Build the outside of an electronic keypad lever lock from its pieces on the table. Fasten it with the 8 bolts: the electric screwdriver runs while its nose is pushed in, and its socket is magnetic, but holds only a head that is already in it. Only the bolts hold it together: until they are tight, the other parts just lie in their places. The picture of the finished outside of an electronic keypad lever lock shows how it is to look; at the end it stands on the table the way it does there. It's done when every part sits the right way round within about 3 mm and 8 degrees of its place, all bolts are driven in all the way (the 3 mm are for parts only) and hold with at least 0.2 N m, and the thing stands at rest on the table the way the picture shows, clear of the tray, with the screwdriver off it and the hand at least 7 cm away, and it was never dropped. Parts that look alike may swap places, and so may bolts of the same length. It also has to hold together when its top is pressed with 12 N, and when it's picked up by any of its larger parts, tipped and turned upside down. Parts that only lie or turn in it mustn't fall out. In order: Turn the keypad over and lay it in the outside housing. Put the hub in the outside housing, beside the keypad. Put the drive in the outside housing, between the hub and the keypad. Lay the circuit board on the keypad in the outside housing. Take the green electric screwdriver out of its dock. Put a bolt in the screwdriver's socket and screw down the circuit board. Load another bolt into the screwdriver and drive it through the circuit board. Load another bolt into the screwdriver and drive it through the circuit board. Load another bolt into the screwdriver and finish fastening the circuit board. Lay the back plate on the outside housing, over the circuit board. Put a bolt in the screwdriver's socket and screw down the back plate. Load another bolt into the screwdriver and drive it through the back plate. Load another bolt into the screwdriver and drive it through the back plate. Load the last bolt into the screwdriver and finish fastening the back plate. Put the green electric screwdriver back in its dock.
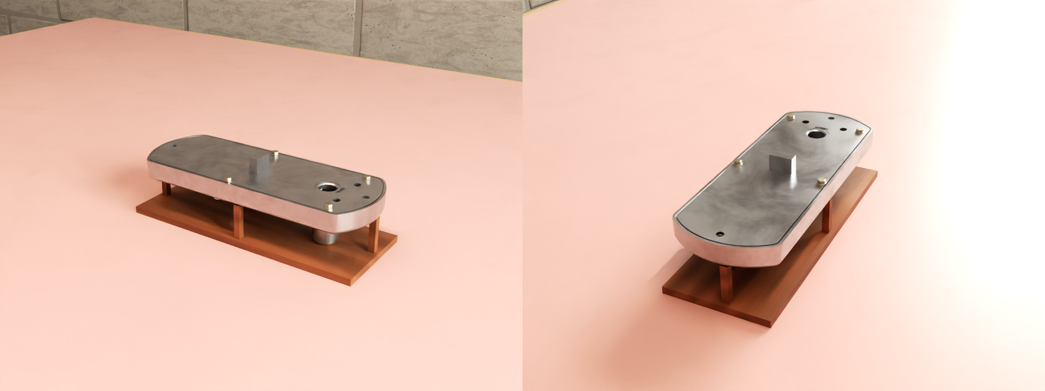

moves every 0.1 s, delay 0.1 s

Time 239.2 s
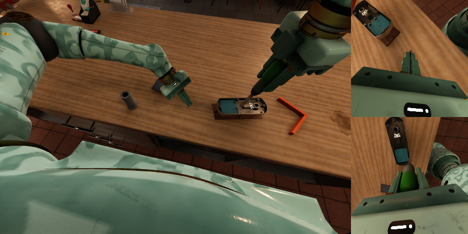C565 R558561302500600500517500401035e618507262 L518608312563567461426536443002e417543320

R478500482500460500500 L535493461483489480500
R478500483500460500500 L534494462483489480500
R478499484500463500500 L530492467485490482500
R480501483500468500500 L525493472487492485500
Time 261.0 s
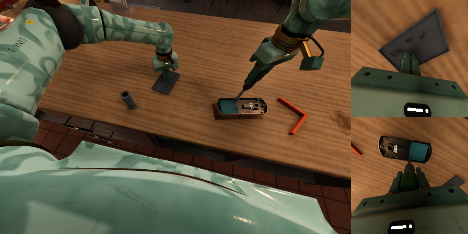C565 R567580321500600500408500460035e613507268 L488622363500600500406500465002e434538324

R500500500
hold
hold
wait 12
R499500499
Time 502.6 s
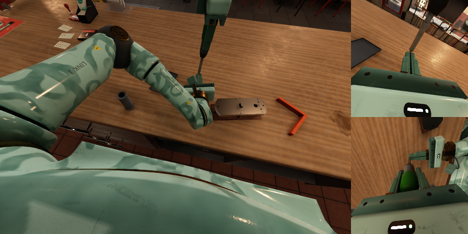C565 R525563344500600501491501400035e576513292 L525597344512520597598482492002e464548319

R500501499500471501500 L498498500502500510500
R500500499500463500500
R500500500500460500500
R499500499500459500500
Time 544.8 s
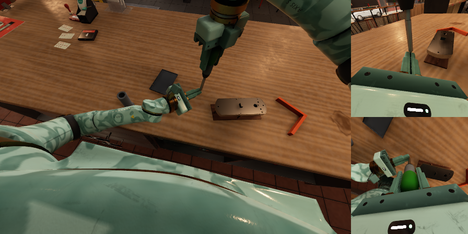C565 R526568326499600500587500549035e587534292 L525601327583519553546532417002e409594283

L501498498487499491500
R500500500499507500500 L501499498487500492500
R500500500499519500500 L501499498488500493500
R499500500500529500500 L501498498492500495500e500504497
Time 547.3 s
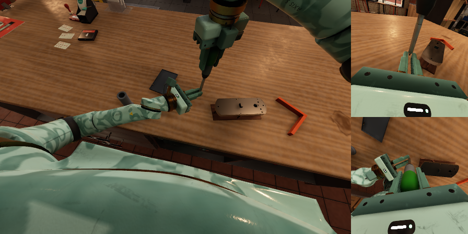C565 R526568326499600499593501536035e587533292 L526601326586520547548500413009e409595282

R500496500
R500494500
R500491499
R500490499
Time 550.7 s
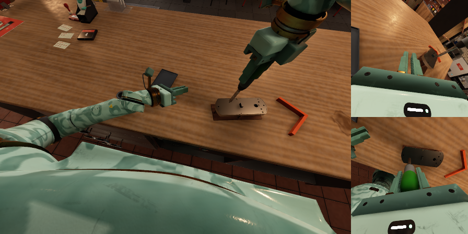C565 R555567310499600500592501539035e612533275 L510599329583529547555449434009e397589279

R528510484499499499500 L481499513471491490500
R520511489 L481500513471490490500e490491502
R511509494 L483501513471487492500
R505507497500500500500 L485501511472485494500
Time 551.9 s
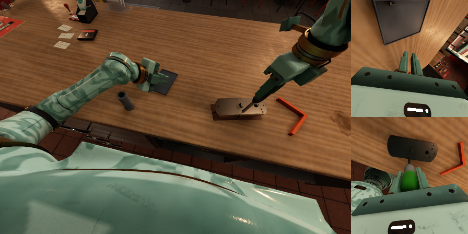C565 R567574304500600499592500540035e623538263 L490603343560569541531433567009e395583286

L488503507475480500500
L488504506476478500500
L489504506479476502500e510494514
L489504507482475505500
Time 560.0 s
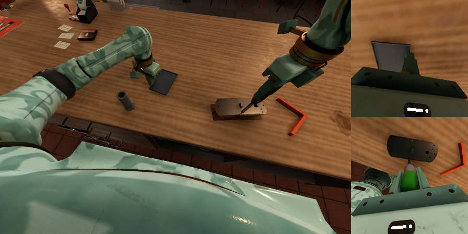C565 R567575304500600499592500540035e623539262 L469618350500600500415500553000e410570308

R499500500 L500501500
R499500500 L501501501
R500500500 L502501501
L504501501
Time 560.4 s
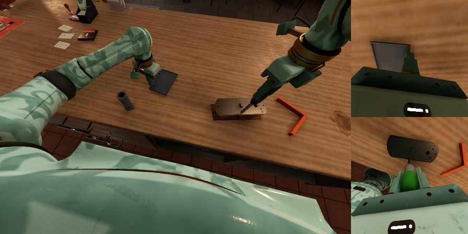C565 R567576304500600499592500540035e623540263 L470619350500600500415500553000e411570308

L505501502
L505501503
L505501503
L506501503
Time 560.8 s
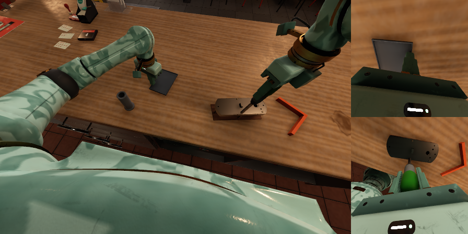C565 R567576304500600499592500540035e623540262 L472618351500600500415500553000e413570309

L506501503
L505501503
L505501503
L505501503
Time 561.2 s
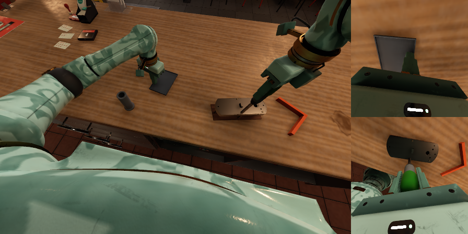C565 R567576304500600499592500540035e623540263 L474618353500600500415500553000e416570310

L505501503
L505501503
L505501503
L504501503
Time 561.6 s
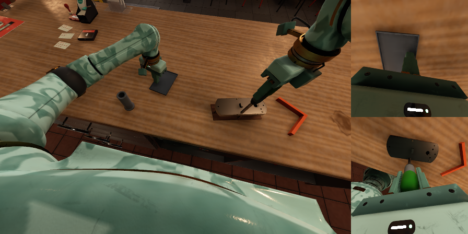C565 R567576304500600499592500540035e623540263 L476618354500600500415500553000e418570311

L503501502
L501499501
L500497501
L502494503
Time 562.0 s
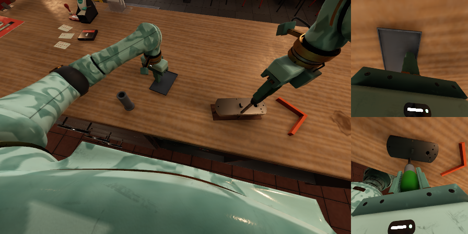C565 R567576304500600499592500540035e623540262 L478618355500600500415500553000e420570312

L505493505500500500514
R500499499 L506496506500500500509
L505498505
L502498503
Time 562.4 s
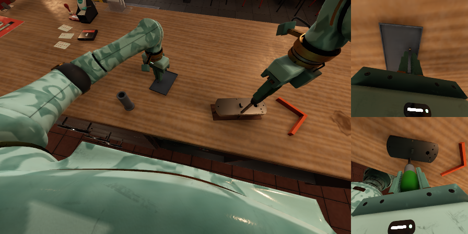C565 R567576304500600499592500540035e623540262 L479617357500600500415500553008e422569313

hold
hold
hold
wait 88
L500500499500499500500
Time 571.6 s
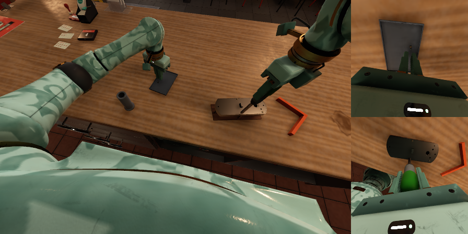C565 R567576304500600499592500540035e623540262 L480616358500600500415500553008e423569313

L499501499500496500500
L499501499500494500500
L498501498500491500500
L498502498500488500500
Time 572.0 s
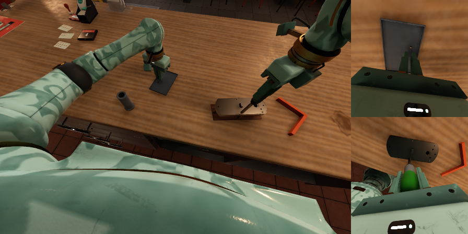C565 R567576304500600499592500540035e623540262 L480617358500600500412500547008e423569313

L498502498500488500500
L497502498500490500500
L498504498500493500500
L499505499500496500500
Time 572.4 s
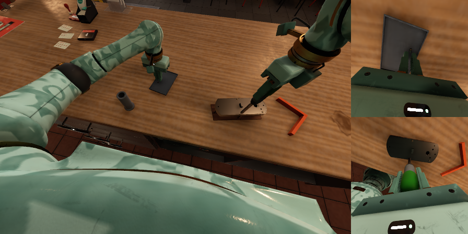C565 R567576304500600499592500540035e623540262 L479618357500600500405500531008e422569313

L499505499
L499504499
hold
L500501500
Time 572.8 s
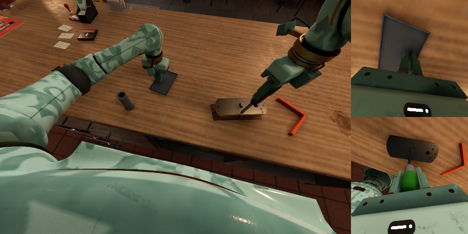C565 R567576304500600499592500540035e623540262 L479620357500600500404500529008e422570312

L500501500500500500492
hold
hold
hold
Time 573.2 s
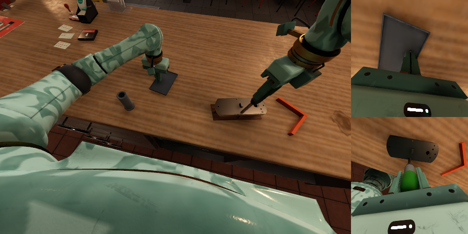C565 R567576304500600499592500540035e623540262 L479620357500600500404500529002e422570313

hold
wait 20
R500500500
R501501500
R501500500
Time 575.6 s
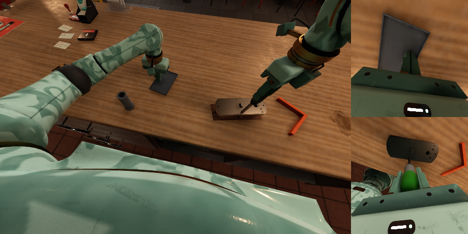C565 R567577304500600499592500540035e623540262 L479620357500600500404500529002e422570313

R501499500
R499499500
R498499499
R497499498
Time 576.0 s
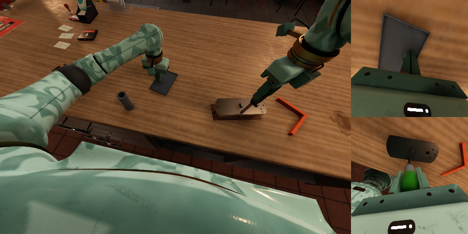C565 R567577304500600499592501540035e623541262 L479620357500600500404500529002e422570313

hold
R499500501
R500500502
R500499500
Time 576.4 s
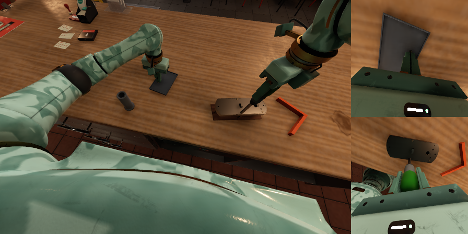C565 R567577304501600499592500540035e623540263 L479620357500600500404500529002e422570313

R500499499
R501499498
R501499498
R500500499
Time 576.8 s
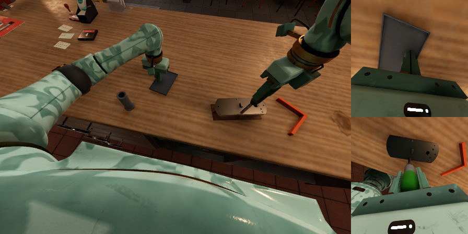C565 R567577304500600500592500540035e623540262 L479620357500600500404500529002e422570313

R499500500
hold
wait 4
R500501500
hold
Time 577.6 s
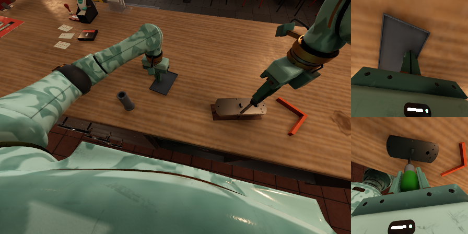C565 R567577304500600500592500540035e623540262 L479620357500600500404500529002e422570313

R500502500
hold
R500501500
hold
Re504483497
R500502500
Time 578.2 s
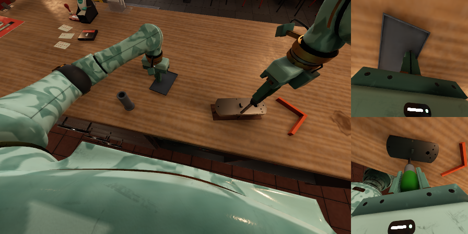C565 R567577304500600499592500540035e623541262 L479620358500600500404500529002e422570313

L500498500
R500502500 L500493500
L501486499
R500502499 L503481498498499499500
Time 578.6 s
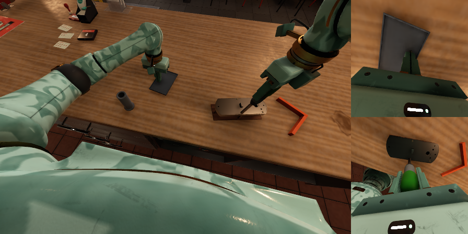C565 R567577304500600499592500540035e624536262 L479619357500600500404500529002e422569313

L511480497495496496500
L520482494491493494500
R500503500 L531487491485489490500e520496506
L539491489481486487500
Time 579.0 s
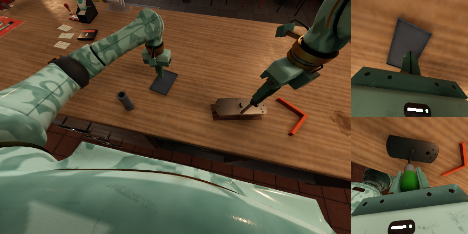C565 R567577304500600500592500540035e624536262 L482612356504600495403505525002e424565316

L544493488480484486500
L546493488479483485500
L547493488479483484500
L546493489479483484500
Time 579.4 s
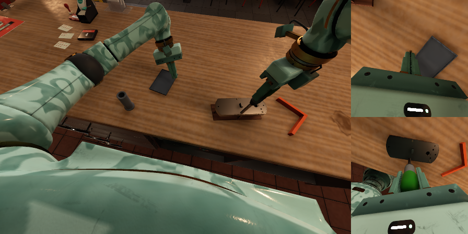C565 R567577304500600499592500540035e624536262 L502607351531589467405530494002e435565317

L546493489479483485500
L546492490479483485500
L547491491478483484500
L546492492478483484500
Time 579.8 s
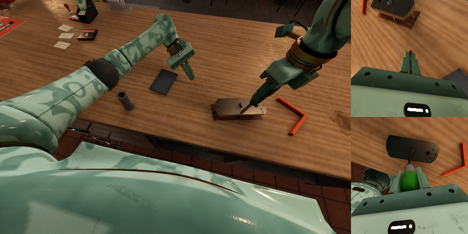C565 R567577304500600499592500540035e624536262 L523604346559565453420543458002e445569316

R500503499 L545492493479483485500
L542492494480483486500
R500502500 L535492495483486488500
L526493496488489490500
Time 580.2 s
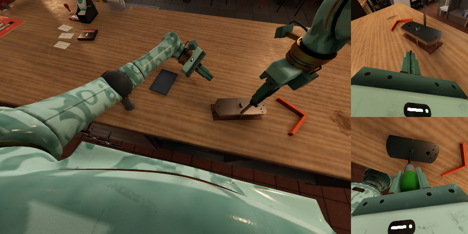C565 R567578304500600500592500540035e624536261 L543600343582533454444539427002e454575311

L515496498493493494500
L507497499497497497500
L503498499499499499500
R500503499 L501499499
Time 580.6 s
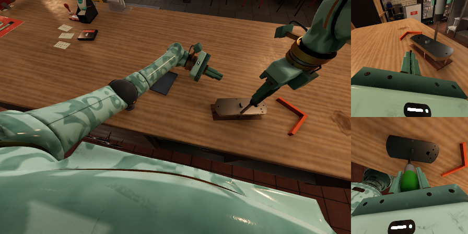C565 R567578304500600499592500540035e624536262 L550598342590519460456534417002e457579307

hold
hold
R500502500
hold
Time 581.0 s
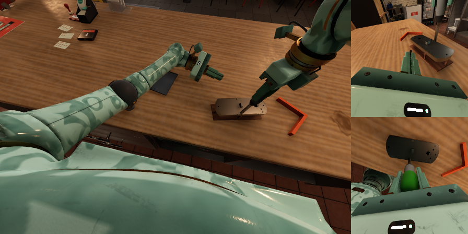C565 R567578304500600500592500540035e624537261 L551598342590519460456534417002e457579307

hold
hold
R500503500
hold
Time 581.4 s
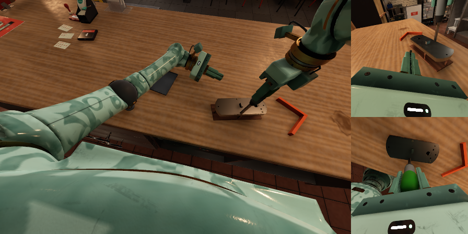C565 R567578304500600499592500540035e624537262 L551598342590519460456534417002e457579307

hold
hold
hold
hold
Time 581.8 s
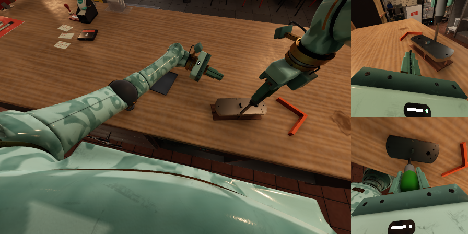C565 R567578304500600499592500540035e624537262 L551598342590519460456534417002e457579307

hold
hold
hold
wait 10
R500501499
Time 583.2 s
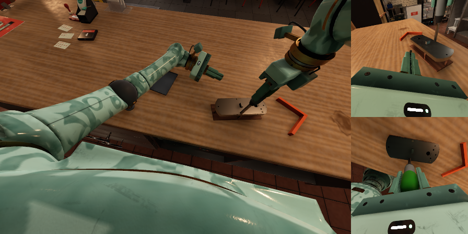C565 R567578304500600499592500540035e624537262 L551598342590519460456534417002e457579307

R500500499501499500500
R500499499500498500500
R500498500500497500500
R499498500
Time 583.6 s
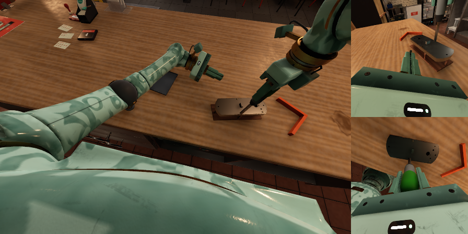C565 R567577304500600500591500542035e624536261 L551598342590519460456534417002e457579307

hold
R500497500
R500496500
R500495500
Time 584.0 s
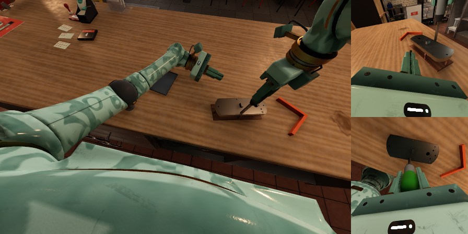C565 R567577304500600499590500543035e624536261 L551598342590519460456534417002e457579307

hold
R499497499
hold
hold
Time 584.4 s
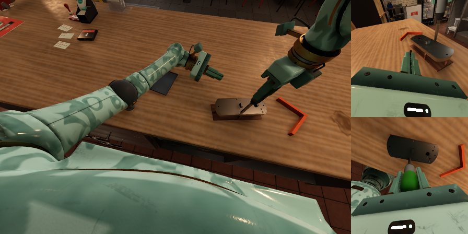C565 R567576304500600500590500543035e624536262 L551598342590519460456534417002e457579307

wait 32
R500495499
R500490500
R499482502500501500500
R497477505500504500500
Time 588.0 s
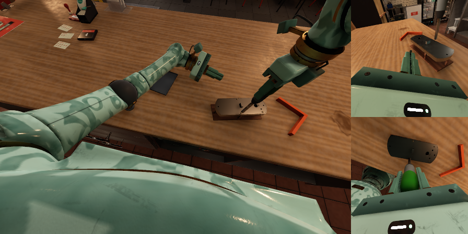C565 R567574304500600500590500543035e624534262 L551598342590519460456534417002e457579307

R493477513500512500500
R489481523500519500500
R485485532500526500500
R482488537501531500500
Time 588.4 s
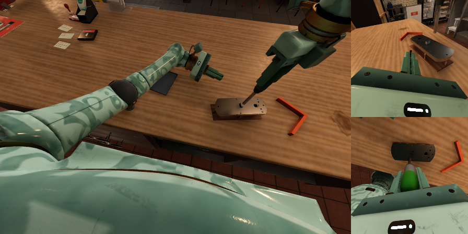C565 R564565310500600499596501527035e620526267 L551598342590519460456534417002e457579307

R481490539501532499500
R481490539501532500500
R482492537501529500500
R484494533501524500500
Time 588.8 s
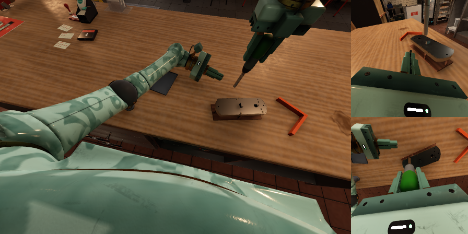C565 R556561328500600499598500479035e607519278 L551598342590519460456534417002e457579307

R488498526501516500500
R491503519501509500500
R494505511
R497504505
